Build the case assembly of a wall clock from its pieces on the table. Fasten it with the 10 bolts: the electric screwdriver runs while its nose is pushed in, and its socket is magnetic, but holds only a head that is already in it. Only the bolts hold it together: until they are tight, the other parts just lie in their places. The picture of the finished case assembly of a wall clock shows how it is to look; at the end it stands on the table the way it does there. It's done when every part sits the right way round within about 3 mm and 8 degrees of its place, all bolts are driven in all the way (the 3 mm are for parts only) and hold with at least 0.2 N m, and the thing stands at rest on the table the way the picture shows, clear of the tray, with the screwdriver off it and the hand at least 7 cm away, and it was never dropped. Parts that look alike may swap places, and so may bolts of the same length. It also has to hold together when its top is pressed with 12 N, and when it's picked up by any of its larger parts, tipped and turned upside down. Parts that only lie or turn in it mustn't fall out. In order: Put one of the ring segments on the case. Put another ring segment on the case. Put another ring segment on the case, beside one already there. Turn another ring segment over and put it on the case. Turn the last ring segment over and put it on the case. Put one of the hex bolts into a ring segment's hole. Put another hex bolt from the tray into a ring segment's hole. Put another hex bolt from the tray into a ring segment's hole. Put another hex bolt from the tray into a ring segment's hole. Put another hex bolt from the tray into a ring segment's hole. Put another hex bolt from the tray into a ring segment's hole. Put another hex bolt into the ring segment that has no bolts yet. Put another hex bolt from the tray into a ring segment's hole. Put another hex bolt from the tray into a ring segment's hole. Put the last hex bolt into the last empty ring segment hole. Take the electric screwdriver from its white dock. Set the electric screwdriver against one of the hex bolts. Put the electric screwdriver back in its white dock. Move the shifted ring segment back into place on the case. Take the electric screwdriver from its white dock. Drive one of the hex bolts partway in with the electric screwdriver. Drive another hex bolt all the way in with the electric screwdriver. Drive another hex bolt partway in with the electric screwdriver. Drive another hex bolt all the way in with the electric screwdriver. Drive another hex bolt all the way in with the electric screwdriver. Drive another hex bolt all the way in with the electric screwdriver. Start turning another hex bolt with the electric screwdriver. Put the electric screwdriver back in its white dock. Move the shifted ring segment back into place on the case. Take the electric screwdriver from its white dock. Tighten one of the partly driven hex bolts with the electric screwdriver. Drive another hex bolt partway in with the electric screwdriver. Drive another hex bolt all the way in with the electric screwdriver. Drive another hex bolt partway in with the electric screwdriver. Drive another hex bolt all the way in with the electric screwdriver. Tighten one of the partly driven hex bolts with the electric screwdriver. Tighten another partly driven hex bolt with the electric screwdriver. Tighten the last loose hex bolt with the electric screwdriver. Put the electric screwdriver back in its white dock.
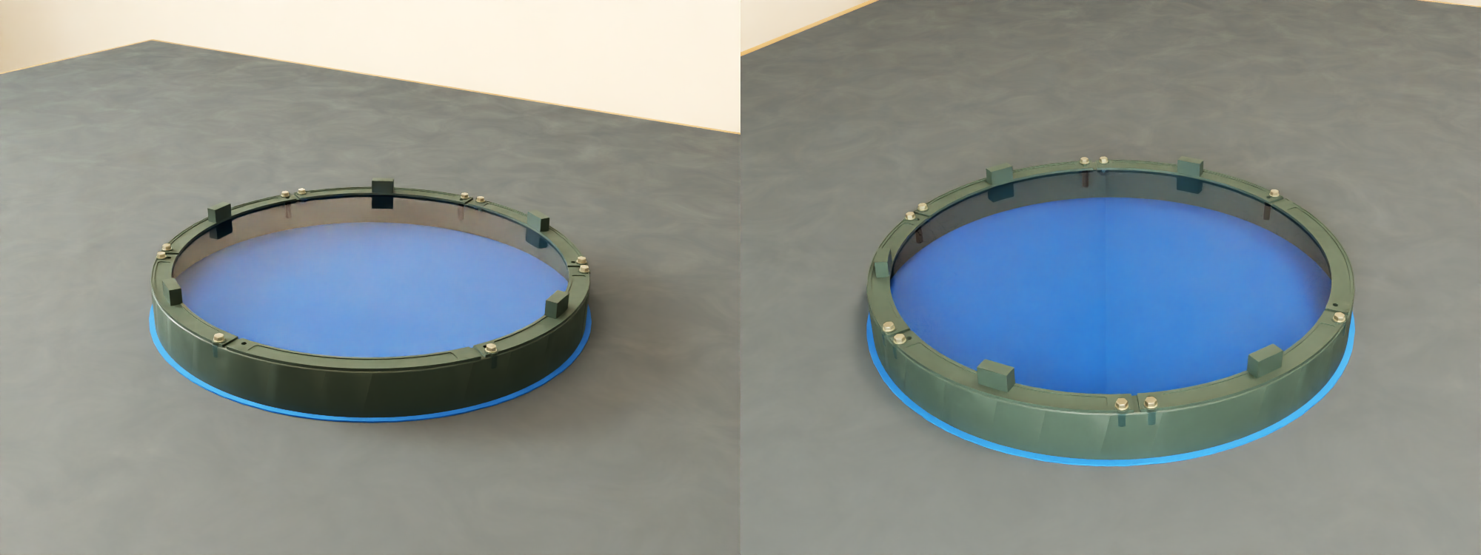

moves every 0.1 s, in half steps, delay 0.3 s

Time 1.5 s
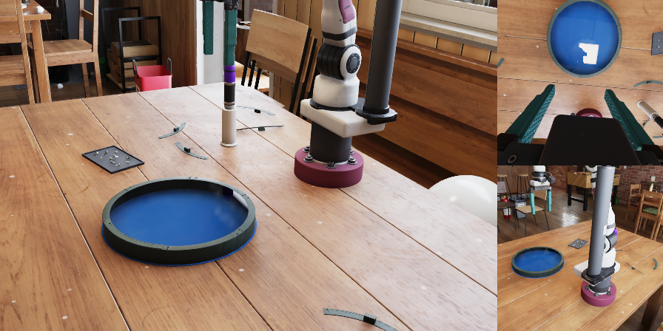C524 R488562509501600497451503587080

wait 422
R499500502500500500460
R500502504500500500460
R498508512500504500460
R492516527500512500466
R486522543500524500500
R482530554502538501500
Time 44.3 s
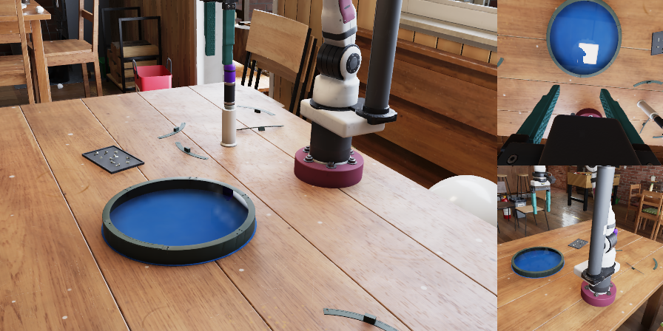C524 R488563510501600497451503587057

R481536560502548501500
R480534562502552501500
R483532561503556499500
R484532559503556499500
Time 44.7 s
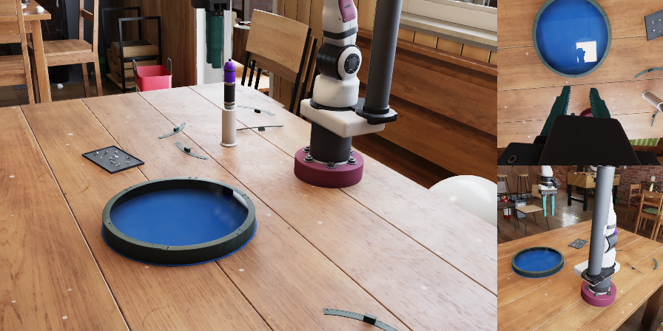C524 R485568520501600497471503596031

R482532558502556501500
R481534560504558502500
R482534558504558502500
R483532557502558501500
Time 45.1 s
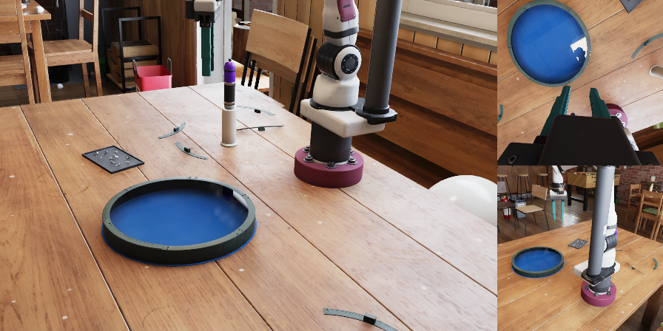C524 R481576532500600497511503599031

R484530555502558501500
R486530556502558501500
R486530556502558501500
R484530555503558499500
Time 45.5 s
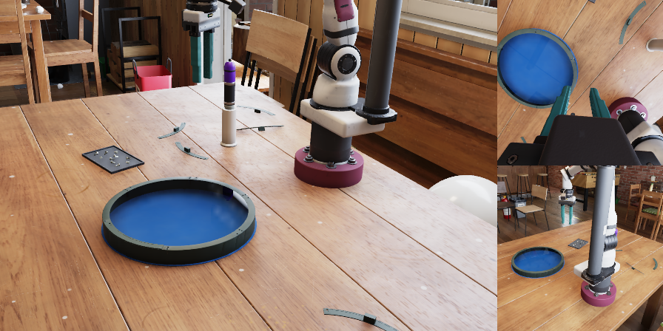C524 R477583544498600498552503585031

R484532555503560499500
R485532553504558502500
R485530553504558502500
R485528553504558502500
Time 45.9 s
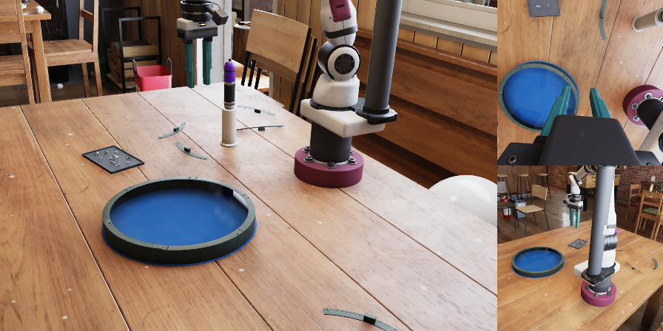C524 R473589556498600499583502556031

R487528554502560501500
R486528556502560501500
R484528555502558501500
R484530555504558502500
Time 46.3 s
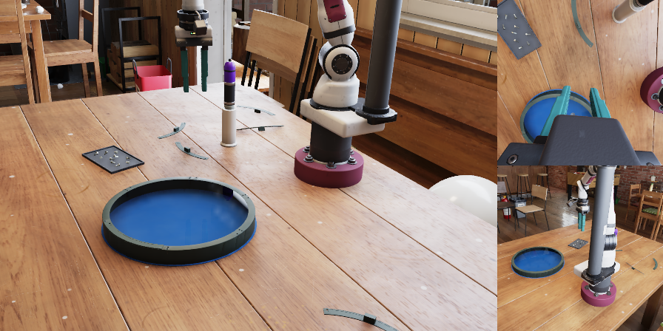C524 R470596568498600501599502515031

R484532555504558502500
R484532555502558501500
R484532555501558503500
R482532554503558504500
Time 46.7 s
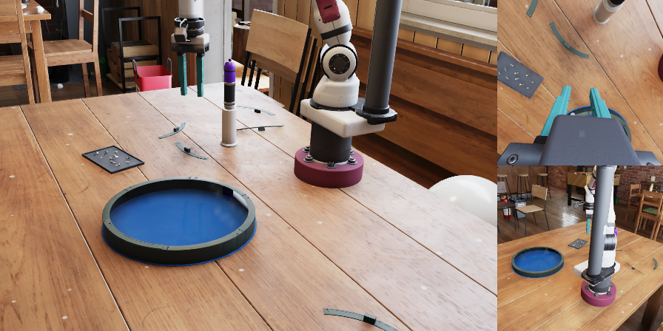C524 R467603580498600503596502472031

R482530554504556502500
R481532556502556501500
R481532560502556501500
R482534563502556501500
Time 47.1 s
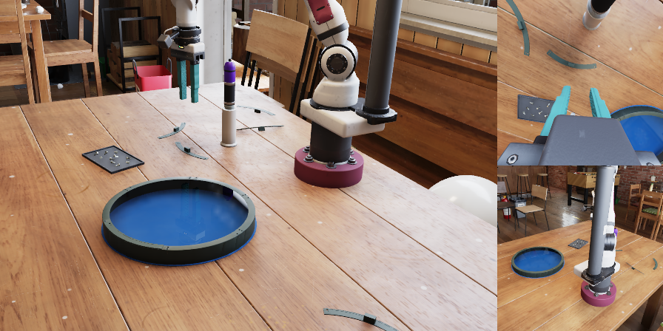C524 R463609592499600503575503434031

R480534562502556501500
R479534564504556502500
R481536565504556502500
R480538566502554501500
